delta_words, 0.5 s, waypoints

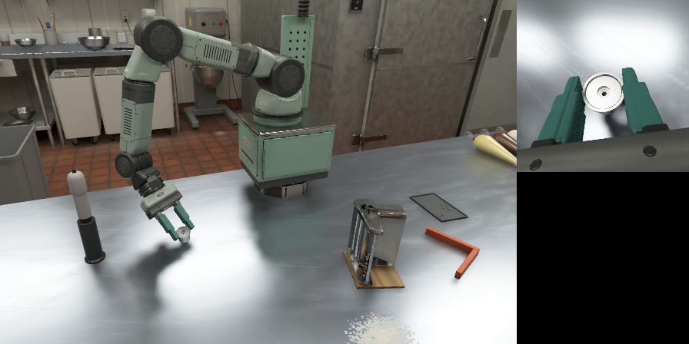R -193 546 754, 61 68 -42, -69 18 -70, 38. Camera 579, 1 44 90, 100 -1 0

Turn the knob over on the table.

R right 0 tipaway 0 open 12
